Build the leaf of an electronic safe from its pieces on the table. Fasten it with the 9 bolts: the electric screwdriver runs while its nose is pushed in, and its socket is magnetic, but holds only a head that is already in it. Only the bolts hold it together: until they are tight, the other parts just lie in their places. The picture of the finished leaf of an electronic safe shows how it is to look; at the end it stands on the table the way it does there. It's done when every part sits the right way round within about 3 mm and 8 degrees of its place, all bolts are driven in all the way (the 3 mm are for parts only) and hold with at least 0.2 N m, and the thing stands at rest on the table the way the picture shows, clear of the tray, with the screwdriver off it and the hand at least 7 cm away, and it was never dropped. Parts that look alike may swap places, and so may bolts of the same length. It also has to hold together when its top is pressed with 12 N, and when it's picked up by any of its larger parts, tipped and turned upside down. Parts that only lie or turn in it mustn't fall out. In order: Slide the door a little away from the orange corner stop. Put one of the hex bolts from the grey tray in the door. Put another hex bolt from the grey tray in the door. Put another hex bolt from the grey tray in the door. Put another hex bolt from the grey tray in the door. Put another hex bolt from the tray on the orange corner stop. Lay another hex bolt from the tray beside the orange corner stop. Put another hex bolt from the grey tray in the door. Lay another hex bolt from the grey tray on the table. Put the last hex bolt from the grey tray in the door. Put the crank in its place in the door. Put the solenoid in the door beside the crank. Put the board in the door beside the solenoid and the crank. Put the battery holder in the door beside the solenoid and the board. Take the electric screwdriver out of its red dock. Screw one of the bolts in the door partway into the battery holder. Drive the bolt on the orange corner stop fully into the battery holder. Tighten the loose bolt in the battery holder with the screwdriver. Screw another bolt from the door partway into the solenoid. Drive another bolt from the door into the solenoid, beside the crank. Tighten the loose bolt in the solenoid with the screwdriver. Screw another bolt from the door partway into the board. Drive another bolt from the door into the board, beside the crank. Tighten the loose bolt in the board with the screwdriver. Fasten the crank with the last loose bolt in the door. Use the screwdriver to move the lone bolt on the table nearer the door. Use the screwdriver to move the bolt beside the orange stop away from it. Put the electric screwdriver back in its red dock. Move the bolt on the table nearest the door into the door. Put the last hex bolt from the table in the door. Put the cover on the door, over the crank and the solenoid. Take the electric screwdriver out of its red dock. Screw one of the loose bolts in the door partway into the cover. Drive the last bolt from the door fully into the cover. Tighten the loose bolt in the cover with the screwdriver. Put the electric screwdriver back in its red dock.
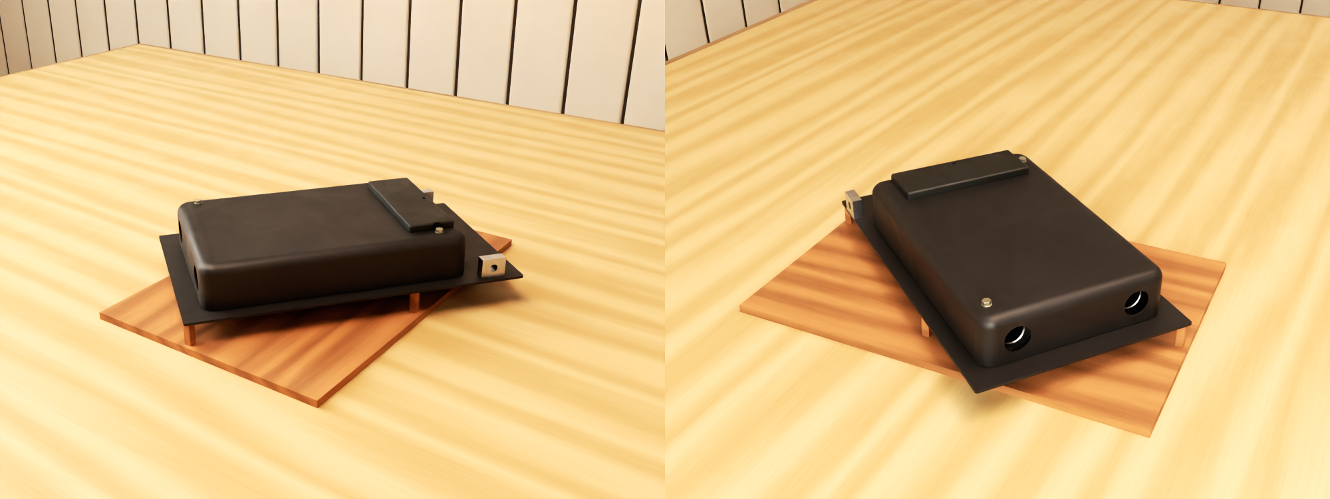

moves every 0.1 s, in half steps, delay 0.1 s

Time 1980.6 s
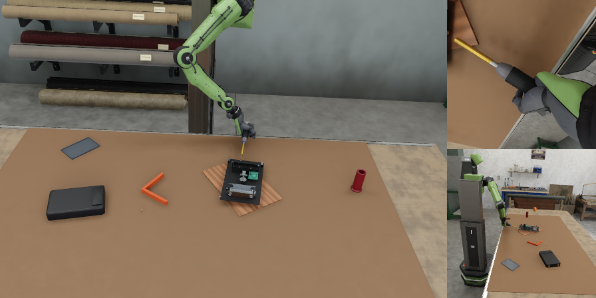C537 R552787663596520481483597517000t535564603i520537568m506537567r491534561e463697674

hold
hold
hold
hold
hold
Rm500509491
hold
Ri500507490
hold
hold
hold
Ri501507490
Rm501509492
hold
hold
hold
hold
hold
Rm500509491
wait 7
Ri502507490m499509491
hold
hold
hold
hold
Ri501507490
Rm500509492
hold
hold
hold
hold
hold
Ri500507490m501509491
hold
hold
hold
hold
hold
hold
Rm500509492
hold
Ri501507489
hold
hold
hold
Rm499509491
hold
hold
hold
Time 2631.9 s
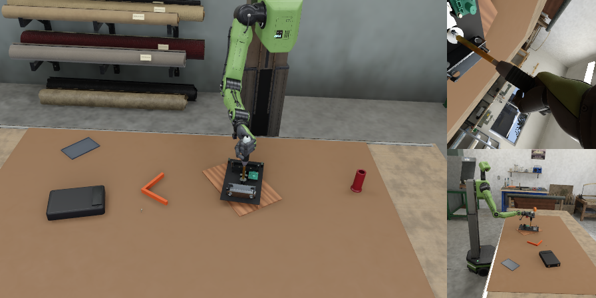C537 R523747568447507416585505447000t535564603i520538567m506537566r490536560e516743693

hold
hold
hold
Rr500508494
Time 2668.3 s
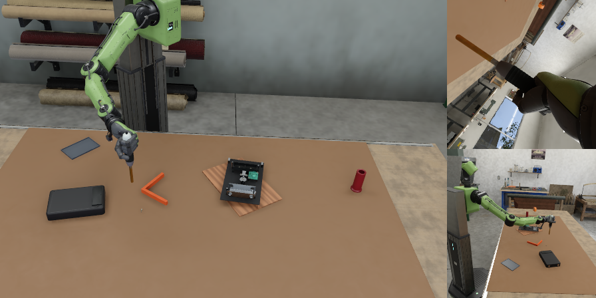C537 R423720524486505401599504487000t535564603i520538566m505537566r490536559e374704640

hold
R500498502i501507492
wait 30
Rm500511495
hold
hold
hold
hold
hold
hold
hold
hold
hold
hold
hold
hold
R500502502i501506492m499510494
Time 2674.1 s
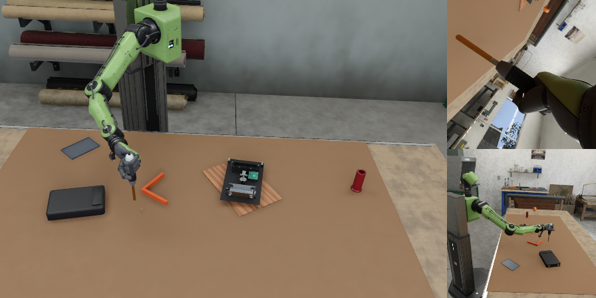C537 R423742524486505401599504487000t535564603i520538566m505537566r490536559e374726640

hold
hold
hold
R502502502
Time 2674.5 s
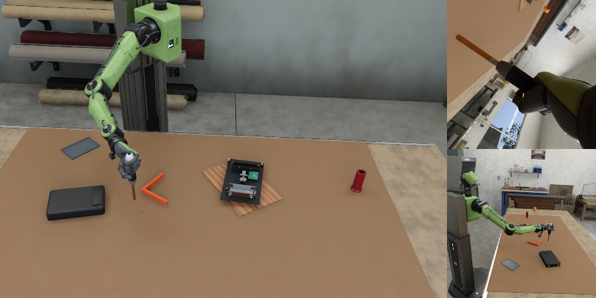C537 R423742524486505401599504487000t535564603i520538566m505537566r490536559e374726640

R512514505502502500500
R522530506m500511495
R527538508
R527532508502500500500
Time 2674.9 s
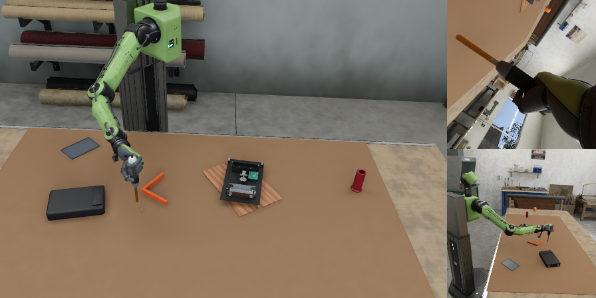C537 R426746524485505401599504486000t535564603i520538566m505537566r490536559e377729640

R515518507
Ri500507492
R500498504502500498500
hold
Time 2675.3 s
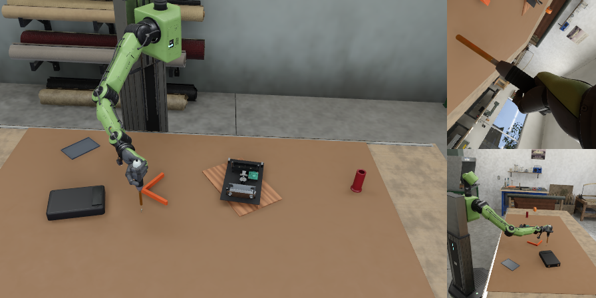C537 R429750525485506401599504485000t535564603i520538566m505537566r490536559e380733641

hold
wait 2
R500496504
R500494504
R500494502m500510494
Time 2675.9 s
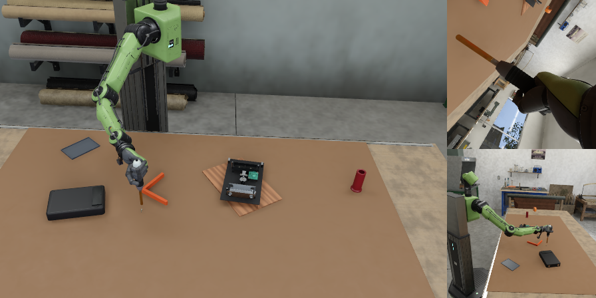C537 R429750525485506401599504485000t535564603i520538566m505537566r490536559e380733641

R500496502
hold
hold
hold
hold
hold
hold
hold
hold
hold
hold
hold
hold
hold
Ri501506492
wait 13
Rm499511495
hold
hold
hold
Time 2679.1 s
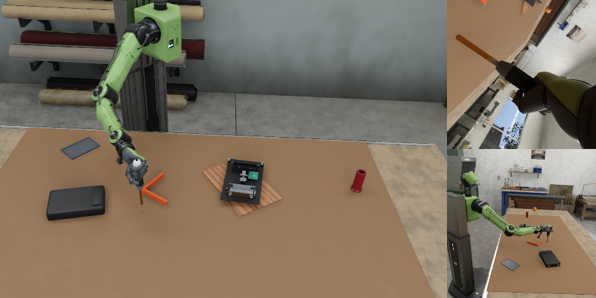C537 R429749525485506401599504485000t535564603i520538566m505537566r490536560e380732641

hold
hold
Rm500511494
hold
hold
hold
Ri500507492
hold
hold
hold
Rm500511494
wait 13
Ri501506492
hold
hold
hold
hold
hold
hold
hold
hold
hold
hold
Rr499508495
hold
hold
hold
hold
hold
hold
Rr499508494
hold
hold
hold
R500500504
R497506506502498502500
R497512510
R497516508502498502500
R499516506
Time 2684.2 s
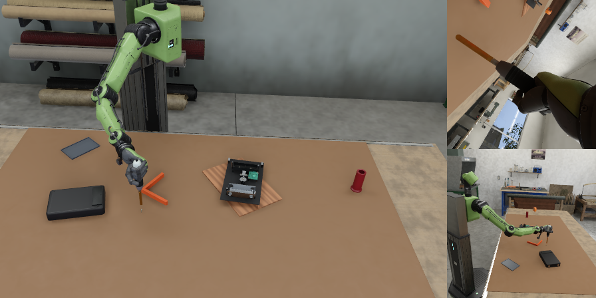C537 R428751526486506401599505486000t535564603i520538566m505537566r490536559e380733641

R500514504
R500510504r500508494
R500508504i500507492
R500506504
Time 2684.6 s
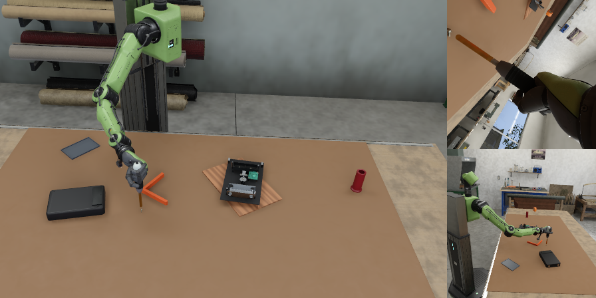C537 R428754526486506401599505487000t535564603i520538566m505537566r490536559e380734642

Rm500511494
hold
hold
hold
hold
hold
Rr499508494
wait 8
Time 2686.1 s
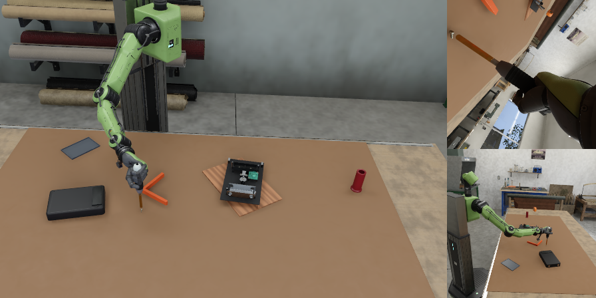C537 R428755526486506401599505487000t535564603i520538566m506537566r490536559e381734642

hold
hold
hold
Ri501506492
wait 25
Ri500506491
hold
hold
hold
hold
Rm499511495
hold
hold
Ri500507492
hold
hold
hold
Rm500511494
hold
Ri501506492
hold
hold
hold
R502502502m500511494
R502506502
R502508502
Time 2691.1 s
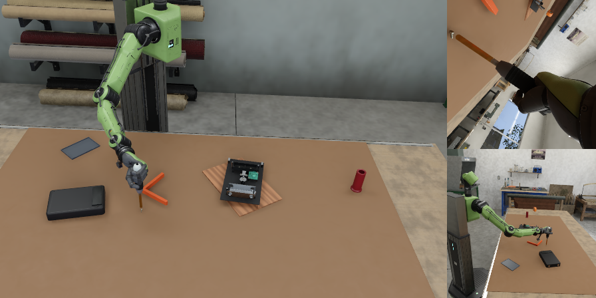C537 R428755526486506401599505487000t535564603i520538566m505537566r490536559e381735642

R500506502
hold
hold
hold
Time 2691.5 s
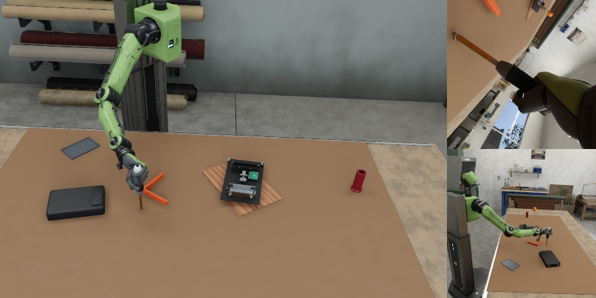C537 R429757526486506401599505487000t535564603i520538566m505537566r490536559e382735642

Ri501507492
hold
hold
Rm500511495
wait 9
Rm500510494
hold
Ri500507492
R500502504
R500504504r499508495
hold
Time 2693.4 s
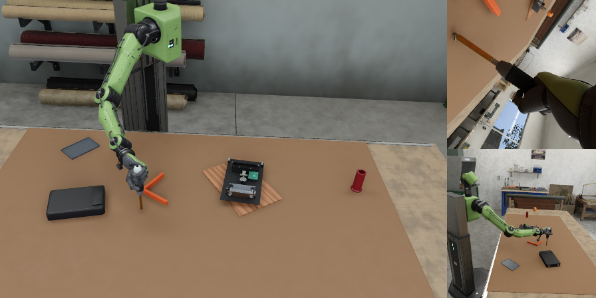C537 R428757526486506401599505487000t535564603i520538566m506537566r490536559e382735642

R500500502
R500502502
R500504504
hold
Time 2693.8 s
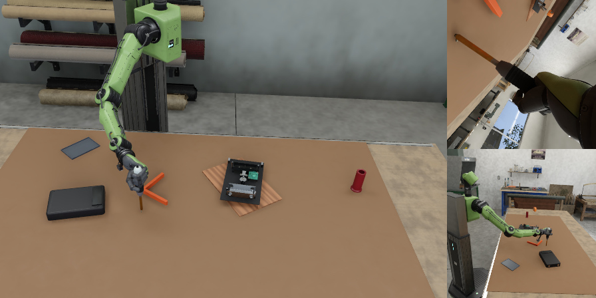C537 R429758526486506401599505487000t535564603i520539566m506537566r490536560e383736642

hold
R500500502
hold
hold
Rr499508494
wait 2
Ri501506492
hold
Rr500508494
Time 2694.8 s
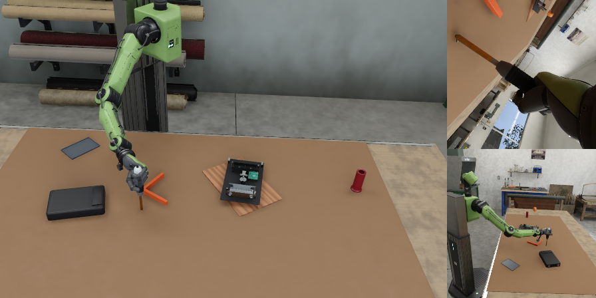C537 R428758526486506401599505487000t535564602i520538566m505537566r491536559e383736642

hold
hold
hold
hold
Rm499511495
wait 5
Rr499508494
hold
Rm500511494
hold
hold
hold
R506500503
R510500503
R512500501
R512500501
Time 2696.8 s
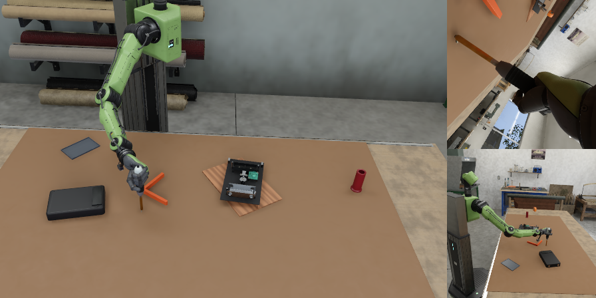C537 R429758526486506401599506487000t535564603i520538566m505537566r490536559e383736642

R512500501
R512502501m501511494
R512502499i500507492
R514502499
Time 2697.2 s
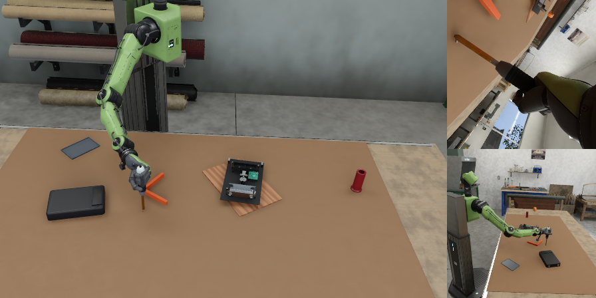C537 R431758527486506401599506487000t535564603i520538566m506537566r490536559e384737642

R514502497
R512502497
R510502495
R512502495m500511494
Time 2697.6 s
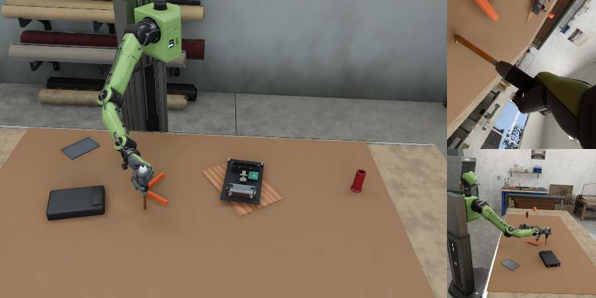C537 R433758527486506401599506487000t535564602i520538566m506537566r490536559e385737643

R512500495
R512500495500502498500
R512500495m499511495
R512502495
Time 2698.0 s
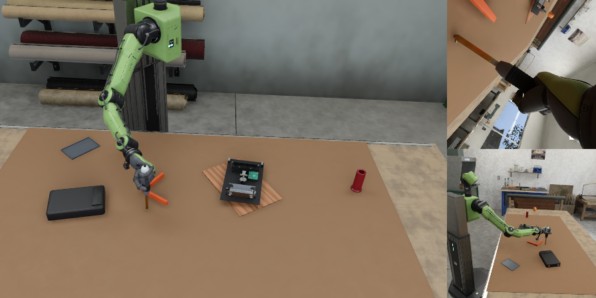C537 R435758528486506401599507486000t535564602i520538566m506537566r490536560e386738643

R512502495
R512502495
R512502495i501507492
R513500493
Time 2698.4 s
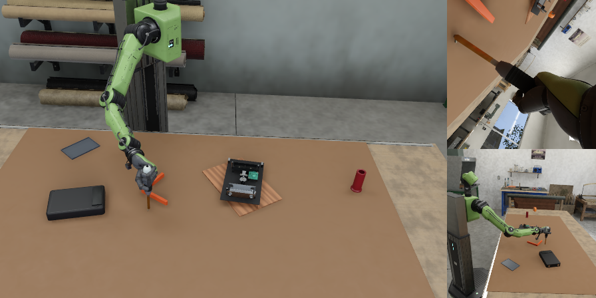C537 R437758528485506401599507486000t535564603i520538566m505538566r490536560e388739643

R513500493
R513498493
R512498495m501510494
R512500495
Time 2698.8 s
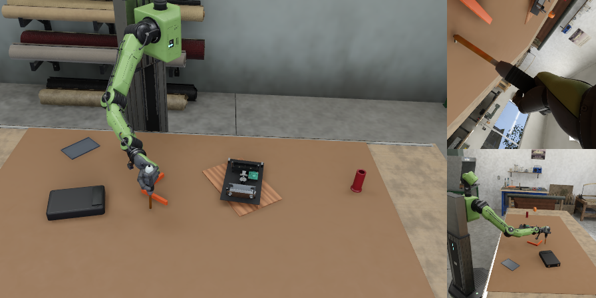C537 R439758528485506401599507486000t535564603i520538566m505538566r490536560e389739643

R512500495
R512500495
R512500495
R512500495r500507493
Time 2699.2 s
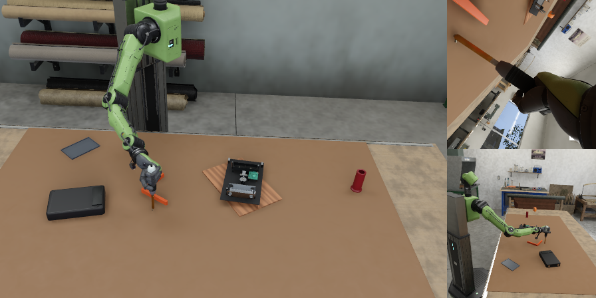C537 R441758528485506401599507486000t535564603i520538566m506537566r490536560e390740643

R512498495
R512498495
R513498493i501507493
R513498493
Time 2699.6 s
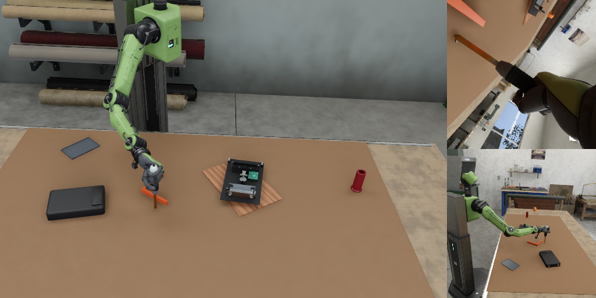C537 R443758529485506401599507486000t535564603i520538566m506537566r490536559e391740643

R513500493
R510500495m499511495
R510500495
R510498495
